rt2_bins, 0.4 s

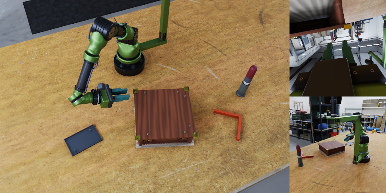R 271 -125 132, 7 95 -30, -100 8 1, 25. Camera 943 -341 1097, -53 24 -81, 41 91 1

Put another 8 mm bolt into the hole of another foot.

0 146 66 104 75 136 200 188
